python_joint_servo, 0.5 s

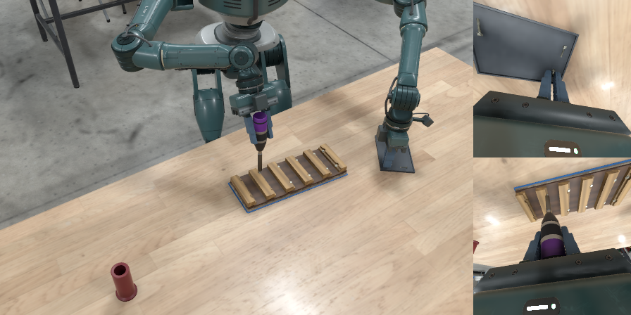R joints 76 31 -77 99 -122 80 -129, 550 -79 159, 44 13 -89, -27 96 0, 36. L joints 92 36 -125 67 -75 54 99, 577 291 17, 11 -4 -99, 95 -30 11, 6. Torso joints 354. Base. Camera 1403 -338 949, -70 16 -70, 22 98 1
right.servo_j([1.331, 0.535, -1.343, 1.729, -2.130, 1.396, -2.252])
right.gripper.move(0.036)
left.servo_j([1.611, 0.631, -2.182, 1.175, -1.302, 0.943, 1.732])
left.gripper.move(0.006)
torso.move(0.354)
base.move(0.000, 0.000, 0.000)

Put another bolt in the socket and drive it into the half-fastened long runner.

right.servo_j([1.352, 0.489, -1.339, 1.633, -2.066, 1.426, -2.307])
right.gripper.move(0.000)
left.servo_j([1.577, 0.552, -2.165, 1.035, -1.235, 1.074, 1.663])
left.gripper.move(0.008)
